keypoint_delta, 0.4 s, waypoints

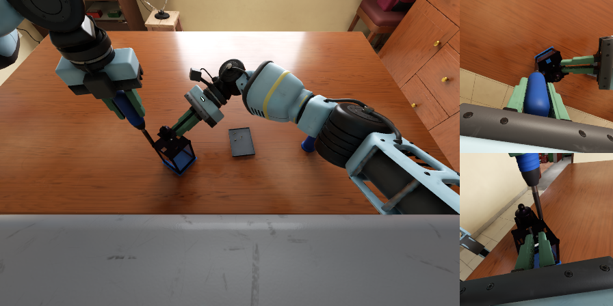R -143 408 310, -75 41 -52, -57 0 82, 9. L -214 297 275, 0 100 0, 99 0 17, 31. Base. Head 0 60. Camera 1297, 0 87 50, 100 0 0

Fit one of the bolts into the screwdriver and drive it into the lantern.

R500500500503500496498500503 L499507501471500493533500504 B500500500 E499499
